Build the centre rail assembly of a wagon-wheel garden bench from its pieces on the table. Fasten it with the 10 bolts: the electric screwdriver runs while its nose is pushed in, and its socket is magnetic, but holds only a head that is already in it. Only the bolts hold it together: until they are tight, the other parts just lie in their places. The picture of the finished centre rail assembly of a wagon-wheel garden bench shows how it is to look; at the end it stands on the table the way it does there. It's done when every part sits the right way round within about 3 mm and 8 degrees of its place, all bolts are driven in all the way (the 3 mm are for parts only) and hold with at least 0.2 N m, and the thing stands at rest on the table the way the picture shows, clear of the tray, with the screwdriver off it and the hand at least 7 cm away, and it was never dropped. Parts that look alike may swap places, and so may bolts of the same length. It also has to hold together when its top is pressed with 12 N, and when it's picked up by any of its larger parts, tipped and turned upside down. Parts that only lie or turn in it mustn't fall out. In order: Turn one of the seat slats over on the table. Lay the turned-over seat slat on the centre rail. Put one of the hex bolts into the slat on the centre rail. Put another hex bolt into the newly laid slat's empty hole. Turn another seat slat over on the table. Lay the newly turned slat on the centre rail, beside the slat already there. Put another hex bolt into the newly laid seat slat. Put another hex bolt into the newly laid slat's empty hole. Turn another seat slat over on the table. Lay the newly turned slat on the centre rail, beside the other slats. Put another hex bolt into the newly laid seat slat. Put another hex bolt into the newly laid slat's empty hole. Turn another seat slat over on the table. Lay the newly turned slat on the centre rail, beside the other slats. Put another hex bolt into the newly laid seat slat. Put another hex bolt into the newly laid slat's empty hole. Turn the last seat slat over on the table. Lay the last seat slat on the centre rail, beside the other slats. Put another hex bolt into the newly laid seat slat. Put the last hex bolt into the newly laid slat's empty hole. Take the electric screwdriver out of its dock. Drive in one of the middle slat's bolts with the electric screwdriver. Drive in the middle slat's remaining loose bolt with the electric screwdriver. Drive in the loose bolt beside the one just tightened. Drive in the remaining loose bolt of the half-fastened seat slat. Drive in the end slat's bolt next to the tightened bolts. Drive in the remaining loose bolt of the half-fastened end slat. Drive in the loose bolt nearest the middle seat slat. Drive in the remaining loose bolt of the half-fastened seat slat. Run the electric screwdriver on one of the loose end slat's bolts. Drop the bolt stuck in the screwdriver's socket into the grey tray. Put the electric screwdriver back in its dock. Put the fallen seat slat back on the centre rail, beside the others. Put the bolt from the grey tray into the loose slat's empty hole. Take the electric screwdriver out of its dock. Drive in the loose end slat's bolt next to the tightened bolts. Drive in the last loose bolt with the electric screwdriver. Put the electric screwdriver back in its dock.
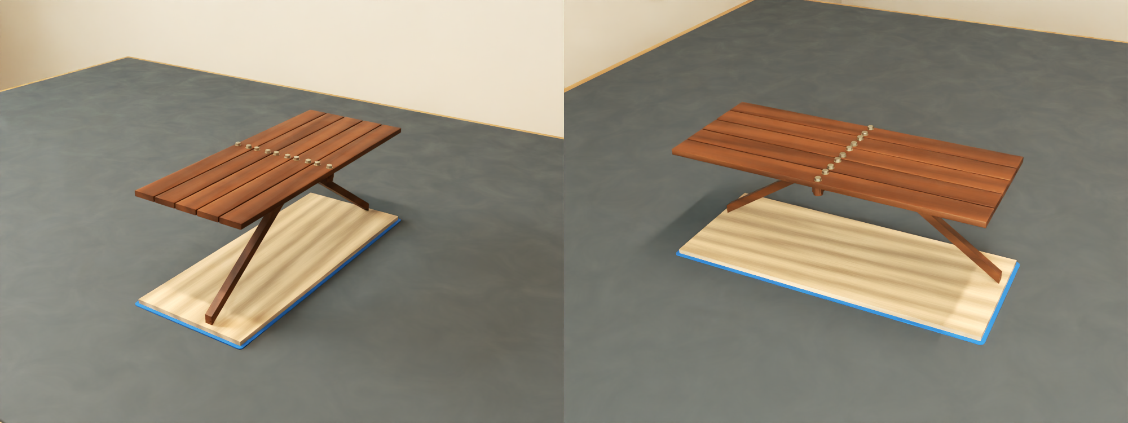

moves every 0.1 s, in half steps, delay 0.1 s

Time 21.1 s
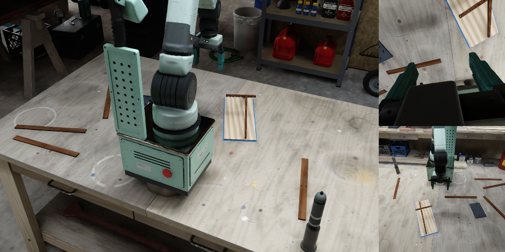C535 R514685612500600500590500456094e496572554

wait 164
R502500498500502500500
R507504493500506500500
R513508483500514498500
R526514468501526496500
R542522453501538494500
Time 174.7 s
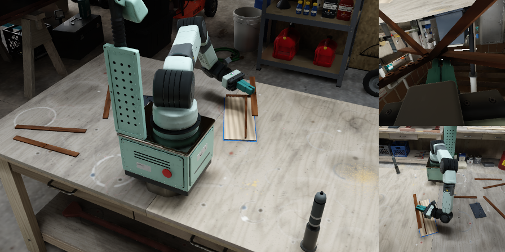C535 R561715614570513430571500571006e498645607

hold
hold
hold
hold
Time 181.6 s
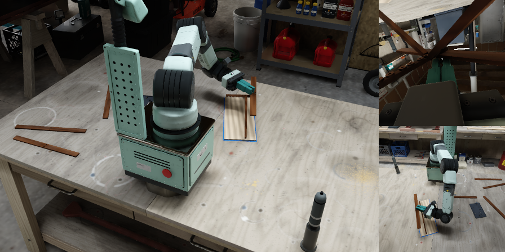C535 R561715614570512430571499571006e498646608

R500504500
hold
R500500500
hold
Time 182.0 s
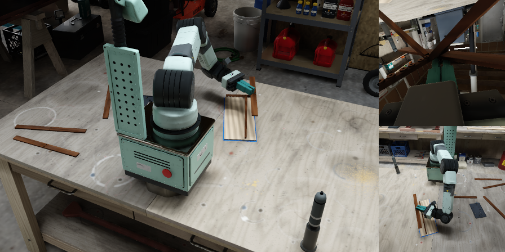C535 R561716614570511430571499571006e498646608

hold
hold
hold
hold
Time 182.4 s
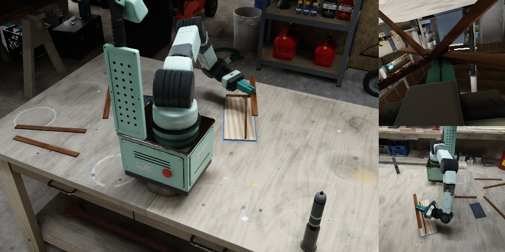C535 R561716614570512430571499571006e498646608

hold
hold
hold
hold
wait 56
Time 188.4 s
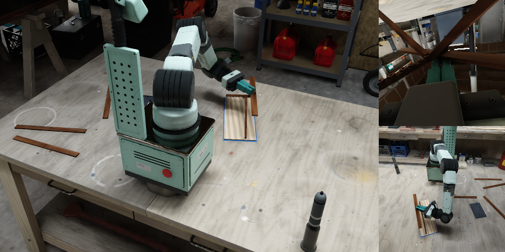C535 R561716614570512430571499571006e498646608

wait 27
R500500500500500500515
R500500500500500500504
R500496500
R498490502
R494476501502502500500
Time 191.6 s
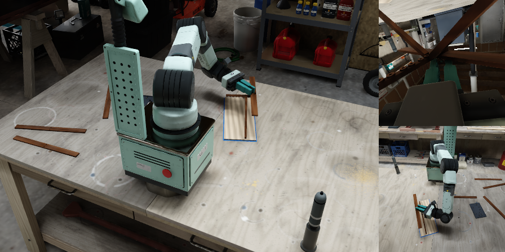C535 R561715614570512430571499571010e498646608

R485460499504506501500
R468454492513516504500
R442464483526530507500
R420476475536542507500
